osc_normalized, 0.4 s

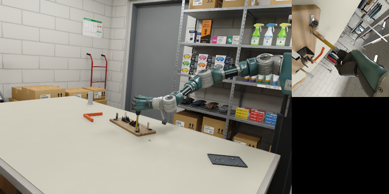R 520 -723 151, -34 -93 -9, 94 -34 -11, 0, tips 35 64 103, 20 38 67, 5 36 67, -9 33 63, -22 32 60. Base. Camera 1483 64 420, -79 -58 -18, -60 79 9

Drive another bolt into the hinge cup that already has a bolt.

[-0.003, 0.003, -0.016, 0.000, 0.000, 0.000, 1.00, 0.000, 0.000, 0.000, 0.000, 0.000, 0.000, 0.000, 0.000, 0.000, 0.000, 0.000, 0.000, 0.000, 0.000, 0.000, 0.000, 0.000, 0.000]
